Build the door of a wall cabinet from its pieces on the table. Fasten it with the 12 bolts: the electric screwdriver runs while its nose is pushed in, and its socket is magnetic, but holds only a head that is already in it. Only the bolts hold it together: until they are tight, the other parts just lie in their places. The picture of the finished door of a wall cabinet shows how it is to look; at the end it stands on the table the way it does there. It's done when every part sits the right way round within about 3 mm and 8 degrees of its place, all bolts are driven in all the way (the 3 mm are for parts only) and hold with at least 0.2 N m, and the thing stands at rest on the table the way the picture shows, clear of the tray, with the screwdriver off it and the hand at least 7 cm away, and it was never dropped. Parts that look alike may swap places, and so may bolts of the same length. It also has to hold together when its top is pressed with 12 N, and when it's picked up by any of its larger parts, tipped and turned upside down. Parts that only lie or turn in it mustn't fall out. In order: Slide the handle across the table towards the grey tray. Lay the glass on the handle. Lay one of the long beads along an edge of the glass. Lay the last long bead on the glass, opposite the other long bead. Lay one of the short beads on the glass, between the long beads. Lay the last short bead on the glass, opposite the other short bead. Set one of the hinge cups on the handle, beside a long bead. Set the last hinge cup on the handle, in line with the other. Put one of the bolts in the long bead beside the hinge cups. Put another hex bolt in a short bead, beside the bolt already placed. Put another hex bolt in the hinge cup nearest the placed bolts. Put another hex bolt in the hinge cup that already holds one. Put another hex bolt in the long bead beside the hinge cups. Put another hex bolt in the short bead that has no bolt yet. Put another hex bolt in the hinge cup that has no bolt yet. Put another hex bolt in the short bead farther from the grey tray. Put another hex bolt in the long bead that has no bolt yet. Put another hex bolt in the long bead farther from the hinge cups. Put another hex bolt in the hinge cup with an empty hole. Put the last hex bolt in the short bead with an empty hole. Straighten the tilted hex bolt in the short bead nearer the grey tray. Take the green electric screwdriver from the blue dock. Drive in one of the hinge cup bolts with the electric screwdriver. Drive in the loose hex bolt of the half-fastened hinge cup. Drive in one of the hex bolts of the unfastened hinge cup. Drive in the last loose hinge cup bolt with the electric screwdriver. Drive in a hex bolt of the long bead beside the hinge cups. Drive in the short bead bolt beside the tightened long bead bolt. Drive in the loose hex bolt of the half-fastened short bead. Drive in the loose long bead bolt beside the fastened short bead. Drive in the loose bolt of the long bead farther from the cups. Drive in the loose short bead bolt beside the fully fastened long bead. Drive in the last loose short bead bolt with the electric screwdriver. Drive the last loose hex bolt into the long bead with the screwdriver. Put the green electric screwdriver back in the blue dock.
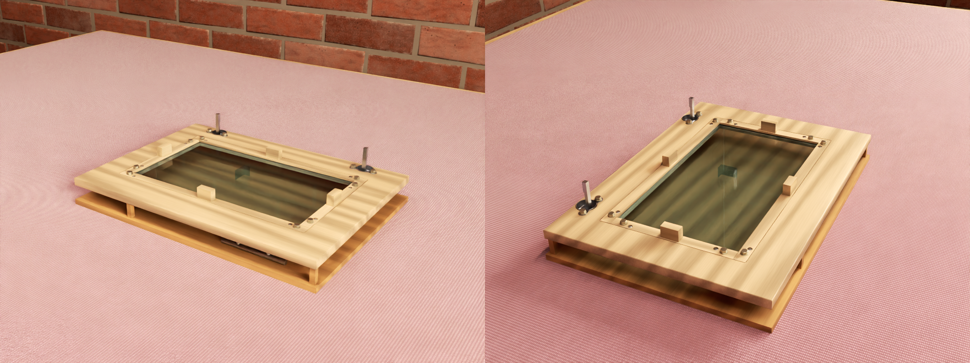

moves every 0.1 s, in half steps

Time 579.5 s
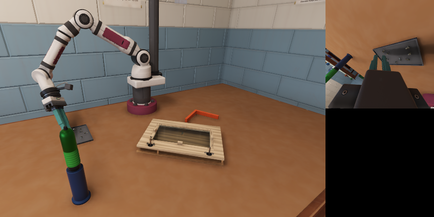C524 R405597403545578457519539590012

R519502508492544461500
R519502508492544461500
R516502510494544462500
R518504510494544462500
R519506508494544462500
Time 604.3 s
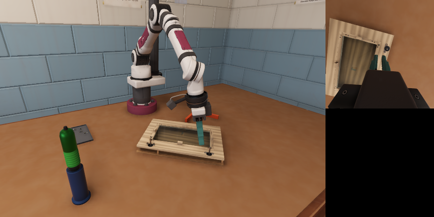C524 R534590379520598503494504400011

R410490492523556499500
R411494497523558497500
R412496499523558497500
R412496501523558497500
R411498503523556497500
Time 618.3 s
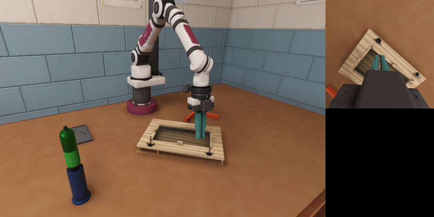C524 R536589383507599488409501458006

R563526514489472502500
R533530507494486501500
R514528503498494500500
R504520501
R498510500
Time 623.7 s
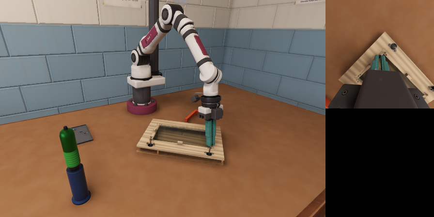C524 R544598385509598484411500454006

R500502500
R500502500500500502500
R498502500
hold
hold
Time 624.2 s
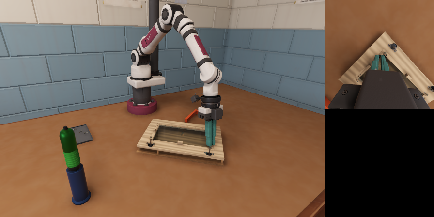C524 R544598385509598484411500454006

hold
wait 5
R498502500500500500514
R498500500500500500505
hold
hold
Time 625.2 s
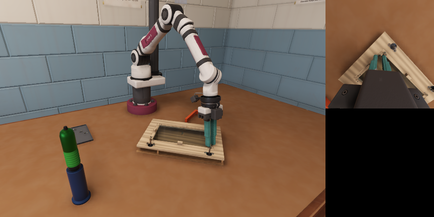C524 R544598385509598484411500454011

hold
hold
hold
hold
hold
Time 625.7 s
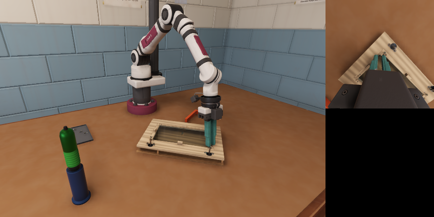C524 R544598385509598484411500454011

hold
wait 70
R500496500
R498482500
R486468497503504503500
R459466491507510506500
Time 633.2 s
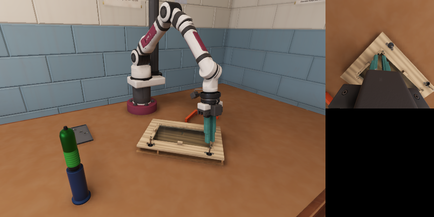C524 R542593385507599485410500456011

R432470483511516506513
R413476479516522510500
R402478479518526510500
R398484482521528509500
R397488486521528509500
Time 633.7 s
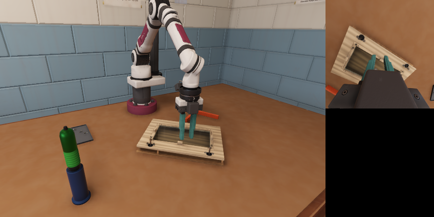C524 R520587380500600498404500474024

R395492491521530509500
R395494495523532507500
R396494500523532505500
R397496504524532503500
R398496506524534501500
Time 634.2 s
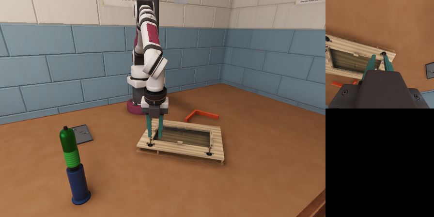C524 R490585380500598521400499505024

R399496511523534499500
R399494513523536497500
R399494515523536497500
R398498519524538495500
R403502524522538493500
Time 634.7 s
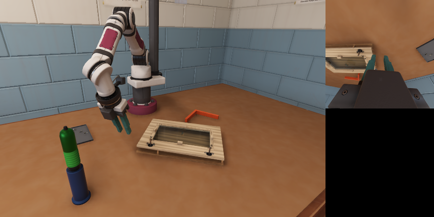C524 R464584384516591538407500538024

R407502525520538492500
R410502525519538490500
R414500530517538487500
R415500533517538487500
R419500531515538487500
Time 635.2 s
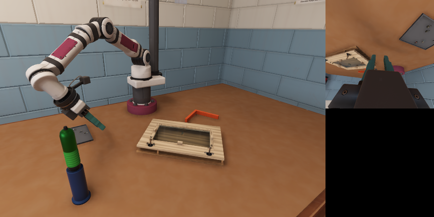C524 R442584392538582542424501565024

R423502532515538487500
R427502535513538487500
R430504538512538484500
R432504540510538484500
R434504541510538484500
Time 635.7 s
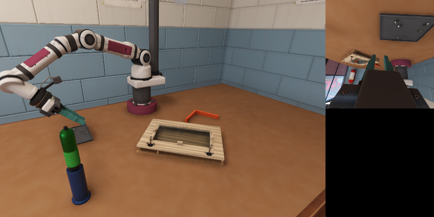C524 R421585403565569530456502590024

R436506539508538483500
R438508540506538483500
R442508542506538483500
R444508543504538482500
R445510545504538482500
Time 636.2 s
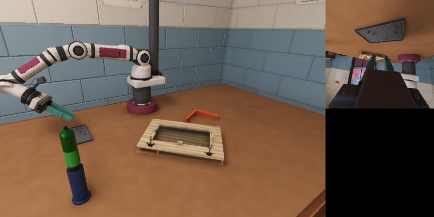C524 R407586413581557509488502599024

R449512544502538482500
R458514540501534484500
R468518532501526488500
R483522521502516492500
R494520509501508496500
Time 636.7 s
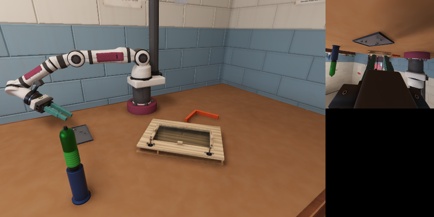C524 R397591423588546485516501599024

R500512502500504500500
hold
R500500500
hold
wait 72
R500500500500500500488
